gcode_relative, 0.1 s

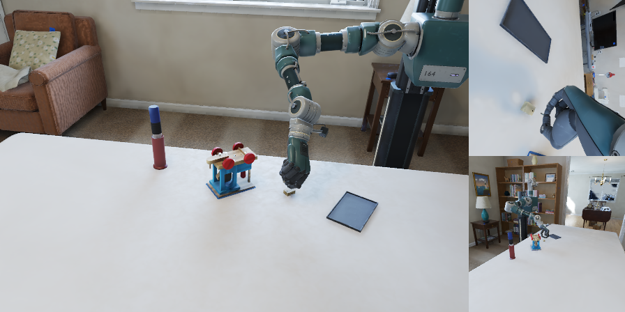R 497 -473 41, 14 -52 -84, 86 48 -16, 0, tips 18 40 106, 20 52 108, 7 45 63, -10 43 56, -22 41 51. Base. Camera 1397 -486 662, -85 -13 -51, -15 99 1

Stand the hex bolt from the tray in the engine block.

G91 G1 X-0.7 Y1.9 Z-0.9 A-3.3 B-1.9 C0.8 S0.0
